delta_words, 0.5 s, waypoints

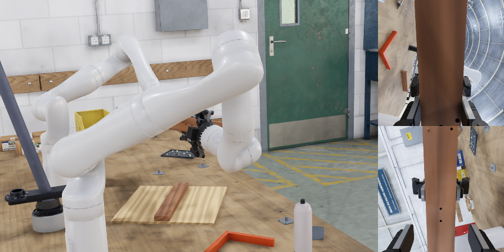R -1 336 1526, -33 -1 94, -25 97 -8, 63. L 1 343 1613, 33 1 -94, 24 -97 8, 43. Camera 584, -1 21 98, 100 5 0

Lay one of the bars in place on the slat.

R left 15 away 43 tipaway 0 L right 0 tipaway 0 close 10
